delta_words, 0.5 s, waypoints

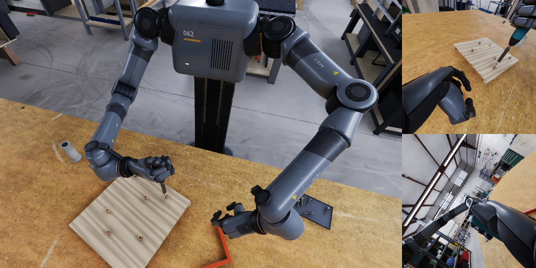R -78 497 340, 82 -19 53, 54 -5 -84, 0, tips 68 94 79, 25 49 88, 6 45 83, -13 41 78. L 89 673 234, -20 72 67, 77 -31 55, 6, tips 17 -30 107, 25 -62 109, 6 -44 75, -13 -40 66. Base. Camera 1542, 1 76 65, 100 -2 0

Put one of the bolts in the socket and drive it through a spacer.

R right 1 down 4 away 1 tipaway 0t498501501i500499495m500500495r500500495 L away 1 tipaway 0 close 1t500500501i500500500m500500500r500500500
